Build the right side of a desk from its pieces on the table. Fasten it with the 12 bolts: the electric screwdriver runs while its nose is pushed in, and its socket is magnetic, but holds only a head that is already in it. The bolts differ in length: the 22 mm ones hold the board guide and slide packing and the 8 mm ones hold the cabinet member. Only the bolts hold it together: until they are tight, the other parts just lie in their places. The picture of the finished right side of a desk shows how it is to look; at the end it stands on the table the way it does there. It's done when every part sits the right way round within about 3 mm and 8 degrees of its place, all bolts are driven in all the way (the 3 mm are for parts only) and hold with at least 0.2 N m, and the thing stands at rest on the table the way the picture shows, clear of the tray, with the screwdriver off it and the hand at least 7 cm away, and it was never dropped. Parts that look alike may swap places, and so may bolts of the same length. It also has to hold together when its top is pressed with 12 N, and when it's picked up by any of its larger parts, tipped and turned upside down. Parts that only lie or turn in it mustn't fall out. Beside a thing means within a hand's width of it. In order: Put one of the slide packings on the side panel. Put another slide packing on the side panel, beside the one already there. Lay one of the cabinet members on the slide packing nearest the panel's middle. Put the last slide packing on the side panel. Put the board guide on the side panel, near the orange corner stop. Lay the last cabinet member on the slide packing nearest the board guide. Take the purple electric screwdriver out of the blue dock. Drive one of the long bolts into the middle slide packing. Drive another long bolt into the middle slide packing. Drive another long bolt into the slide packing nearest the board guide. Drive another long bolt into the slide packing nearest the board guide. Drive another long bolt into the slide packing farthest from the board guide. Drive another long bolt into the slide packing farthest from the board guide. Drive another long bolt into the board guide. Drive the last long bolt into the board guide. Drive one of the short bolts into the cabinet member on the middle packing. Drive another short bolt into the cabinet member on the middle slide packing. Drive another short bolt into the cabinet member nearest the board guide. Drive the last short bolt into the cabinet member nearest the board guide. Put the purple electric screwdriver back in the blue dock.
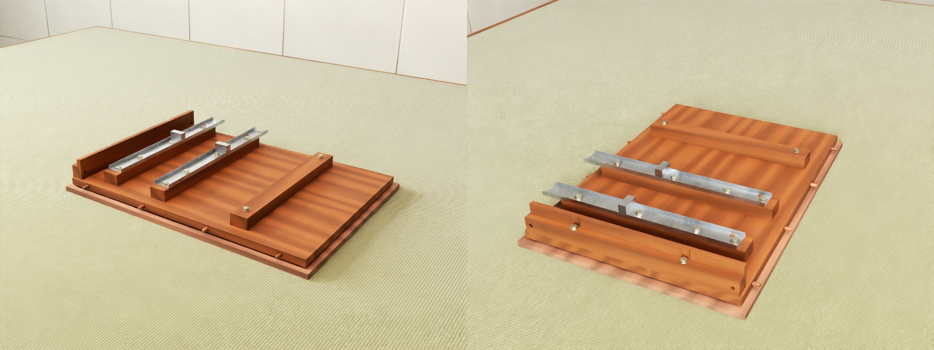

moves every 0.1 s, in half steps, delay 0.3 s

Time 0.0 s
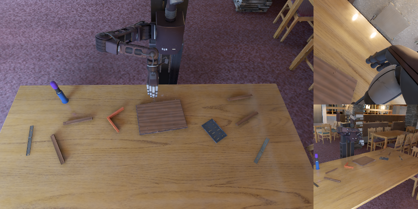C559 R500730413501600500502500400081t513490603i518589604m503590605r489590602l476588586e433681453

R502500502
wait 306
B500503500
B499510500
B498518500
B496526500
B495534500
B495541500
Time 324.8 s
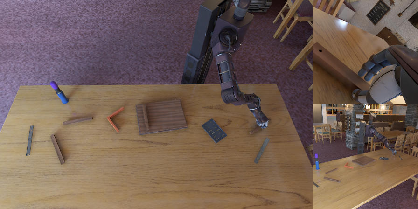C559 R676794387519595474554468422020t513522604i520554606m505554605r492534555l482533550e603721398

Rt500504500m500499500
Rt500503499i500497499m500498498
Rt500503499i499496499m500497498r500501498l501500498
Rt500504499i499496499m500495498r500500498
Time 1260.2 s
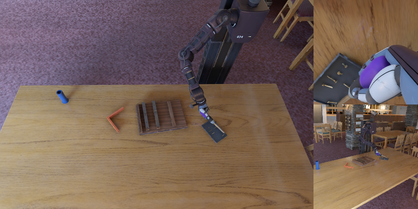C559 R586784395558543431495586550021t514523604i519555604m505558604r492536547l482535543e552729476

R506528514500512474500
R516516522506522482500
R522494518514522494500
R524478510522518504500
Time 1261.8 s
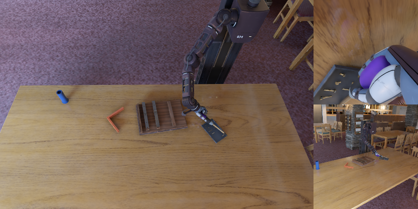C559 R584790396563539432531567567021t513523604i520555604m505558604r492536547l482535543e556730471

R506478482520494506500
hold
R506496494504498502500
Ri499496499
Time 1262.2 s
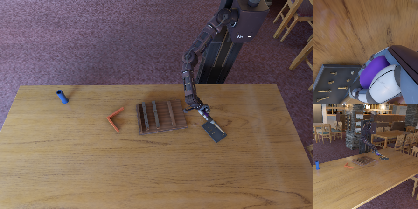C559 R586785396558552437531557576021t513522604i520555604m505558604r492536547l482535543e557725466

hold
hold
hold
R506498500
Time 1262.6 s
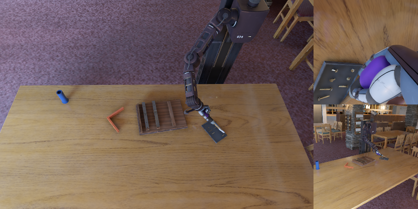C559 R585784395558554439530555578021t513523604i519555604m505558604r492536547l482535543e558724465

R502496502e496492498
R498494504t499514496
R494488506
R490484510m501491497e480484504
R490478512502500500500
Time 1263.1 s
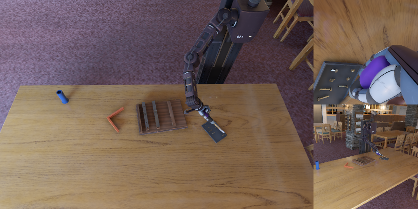C559 R585784395558554439530555578022t513523604i519555604m505558604r492536547l482535543e557723465

R492478514
R498482514e480486508
R502486510
R504490506m499491497
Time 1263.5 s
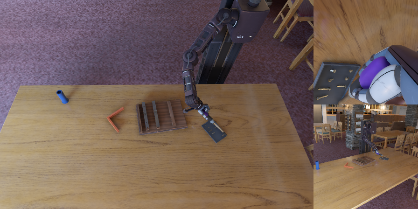C559 R584781396558555440529555578022t513523604i519555604m506558604r492536547l482535543e553720466

Rt500514496
hold
hold
hold
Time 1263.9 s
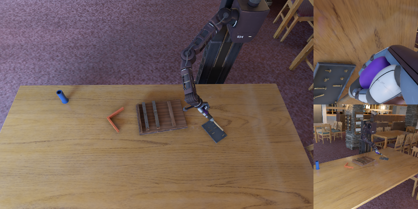C559 R584779398558555440530555578022t513523604i519555604m506559604r492536547l482535543e551719467

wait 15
Rm500491496
Rt501514496
hold
hold
Rt500514496
hold
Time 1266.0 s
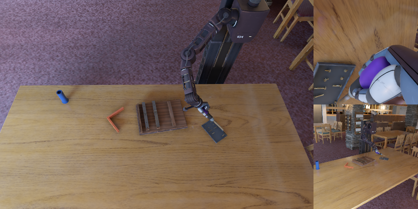C559 R584779398558555440529555578022t514523604i519555604m506558604r492536547l482535543e551719467

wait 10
Rt499514496
hold
hold
hold
hold
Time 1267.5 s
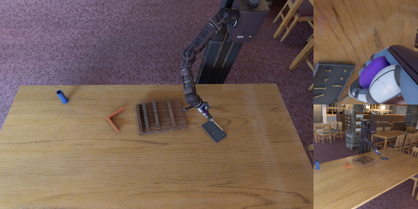C559 R584779398558555440529555578022t514523604i519555604m506558604r492536547l482535543e551719467

Rt500514496
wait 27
Re498494496
R500500500
R500504500
R500508500e504498492
R500508500
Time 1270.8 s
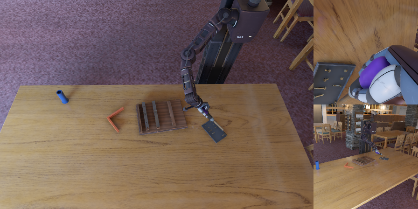C559 R584779398558555440529555578022t514523604i519555604m506558604r492536547l482535543e551718467

R498508498498498500500
R500508498
R502508498
R506506500
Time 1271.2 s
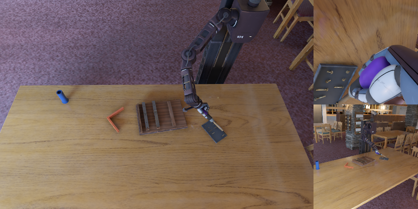C559 R583781397559555440529555578022t514523604i519555604m506558604r492536547l482535543e552718466

R506506500
R508502500
R508500498
R508498498
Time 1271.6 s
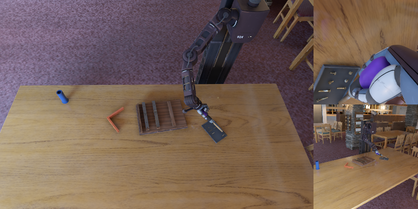C559 R583783396559554440529555578022t514523604i519555604m506558604r492536547l482535543e554719465

R506498498
R506498498
R504498498
R504498498
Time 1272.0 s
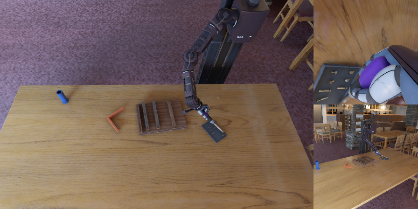C559 R585784396559554440529555578022t514523604i519555604m506558604r492536547l482535543e555719464

R504498498
R506498498
R506498498
R506498496
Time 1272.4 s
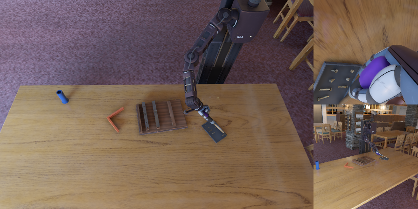C559 R585784395559554440529555578022t514523604i519555604m506558604r492536547l482535543e556719463

R502498502
hold
hold
hold
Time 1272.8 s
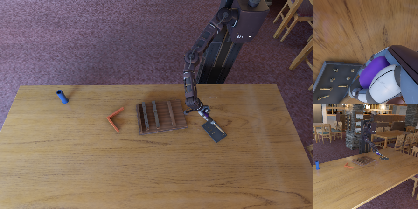C559 R585784394559554440529555578022t514523604i519555604m506558604r492536547l482535543e557719463

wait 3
R504498502
R508496502502502502500
R508496500
R508496500m499491497
R500506494494492498500
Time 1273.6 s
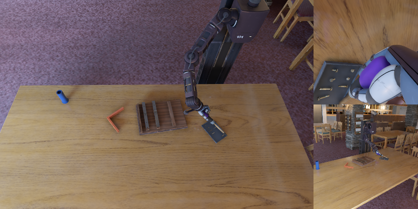C559 R585784395559554440529555578022t514523604i519555604m506558604r492536547l482535543e556719463

R492514488486482496500
R494524494478484492500
R498532504474492488500
R506528516476504492500
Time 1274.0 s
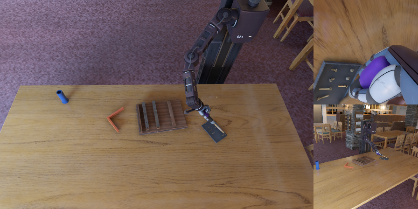C559 R585784394560553441527556578022t514523604i519555604m505558604r492536547l482535543e559720462

R514512520482512500500
R522488520490514514500
R524472512498508524500t498514496
R516466496502496526500
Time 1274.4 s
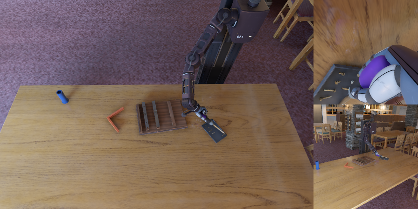C559 R584789395565540435528566570021t515522604i519555604m505558604r492536547l482535543e555724468

R506470480502484524500
R496486476494476516500t497514496
R490502478486474506500
R492522492478482494500
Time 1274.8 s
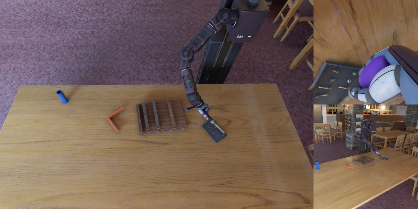C559 R586785396557548433520571567021t515523604i519555604m505558604r492536547l482535543e550719469

R496532504474492488500m501492498
R506526516476504492500
R516512522480512502500
R522490518490512514500t497514495
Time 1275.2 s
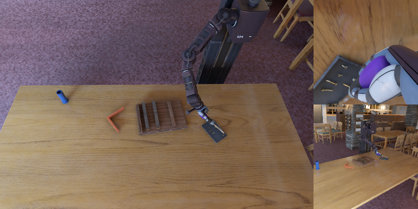C559 R584786394564543436510578562021t515523604i519555604m505558604r492536547l482535543e552722469

R524476508498506522500
R516468492502496526500
R508470480502484526500
R496484476494476518500e512484472
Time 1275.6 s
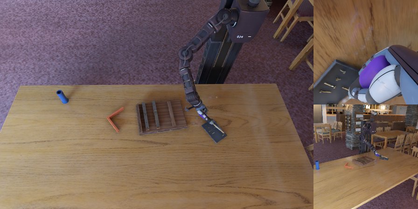C559 R585788397559537428511584553022t514522604i519555604m506558604r492536547l482535543e547721475

R490504478486474506500
R490522490478480494500
R496530504474492488500
R506526516476504492500
